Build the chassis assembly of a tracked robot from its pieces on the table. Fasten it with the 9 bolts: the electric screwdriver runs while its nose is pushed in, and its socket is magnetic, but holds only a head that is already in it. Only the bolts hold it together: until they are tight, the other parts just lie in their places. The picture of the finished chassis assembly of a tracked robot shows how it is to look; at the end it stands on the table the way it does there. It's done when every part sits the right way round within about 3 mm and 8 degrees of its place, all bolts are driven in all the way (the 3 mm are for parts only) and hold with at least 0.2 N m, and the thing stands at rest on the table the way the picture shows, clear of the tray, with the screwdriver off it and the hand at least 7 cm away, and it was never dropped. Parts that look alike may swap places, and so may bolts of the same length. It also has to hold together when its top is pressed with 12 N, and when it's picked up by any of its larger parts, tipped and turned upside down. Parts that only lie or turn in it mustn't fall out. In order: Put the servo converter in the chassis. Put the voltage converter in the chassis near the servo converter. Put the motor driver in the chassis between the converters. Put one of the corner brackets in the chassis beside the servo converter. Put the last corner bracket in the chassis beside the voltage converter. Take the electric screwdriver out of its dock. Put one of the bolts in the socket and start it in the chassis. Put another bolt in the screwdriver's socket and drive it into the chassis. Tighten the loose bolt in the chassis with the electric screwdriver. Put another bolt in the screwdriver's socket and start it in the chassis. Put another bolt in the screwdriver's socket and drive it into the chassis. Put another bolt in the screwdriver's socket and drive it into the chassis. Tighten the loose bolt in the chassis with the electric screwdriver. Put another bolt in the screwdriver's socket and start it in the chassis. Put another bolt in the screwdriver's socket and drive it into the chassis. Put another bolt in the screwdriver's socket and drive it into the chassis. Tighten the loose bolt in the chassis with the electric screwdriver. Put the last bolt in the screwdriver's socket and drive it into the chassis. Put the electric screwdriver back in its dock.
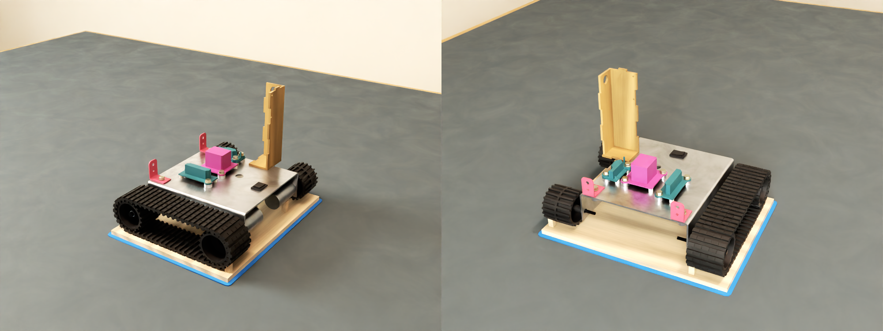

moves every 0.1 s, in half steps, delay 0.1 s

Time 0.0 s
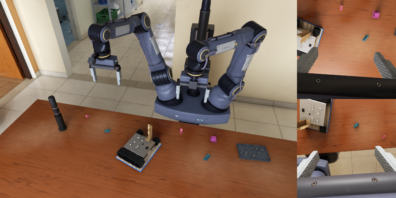C539 R449643456500600500403500525110e488598523 L545653434501600500597499475110e612596474

R502498501 L502498501
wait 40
R502496501 L502496501
R502484501e500486500 L502486501e500486500
R502468501e500470500 L502470501e500470500
R502454501e500452500 L502454501e500452500
R503444503e500444500 L502446501e500444500
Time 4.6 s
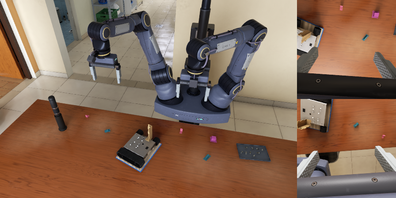C539 R449638456500600500403500525110e488592523 L545649434501600500597499475110e612591474

R502436501e500434500 L502438501e500434500
R502432501e498428500 L502434501e501428498
R502434501e497422503 L502434501e501422496
R502442501e495422505 L500442502e501422496
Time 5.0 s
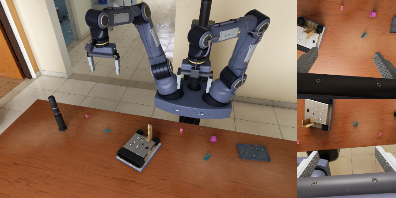C539 R449625456500600500403500525110e488582522 L545636434500600500597500475110e612580475

R502452501e495426505 L500452502e503426495
R502466501e493438506 L503466503e503436495
R502480501e493454506 L502480501e503452495
L502494501
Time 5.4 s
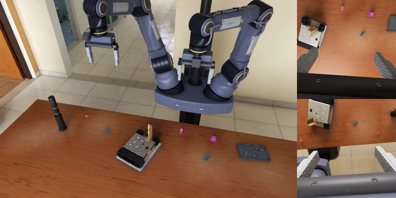C539 R449617456500600500403500525110e488572523 L545627434501600500597499475110e612570474

hold
hold
hold
hold
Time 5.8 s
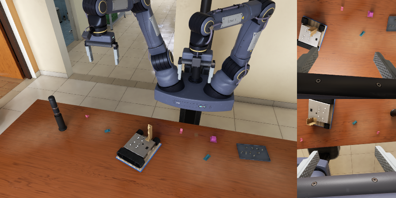C539 R449617456500600500403500525110e488571523 L545627434501600500597499475110e612569474

R502498501
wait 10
B500495500
B500484500
B500470500
